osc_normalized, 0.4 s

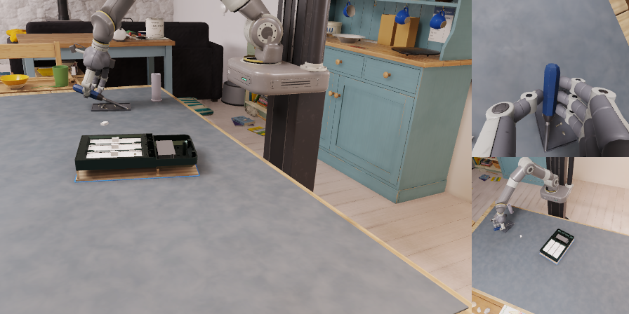R 618 -332 73, 25 -24 -94, -45 -89 10, 21, tips 0 -23 175, 30 22 178, 0 21 178, -30 20 178. Base. Camera 809 1403 490, -40 -84 -37, -91 41 5

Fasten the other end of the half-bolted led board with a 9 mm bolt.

[0.045, -0.039, 0.012, 0.197, -0.098, 0.085, 0.92, 0.000, 0.000, 0.000, 0.000, 0.000, 0.000, 0.000, 0.000, 0.000, 0.000, 0.000, 0.000, 0.000, 0.000, 0.000]
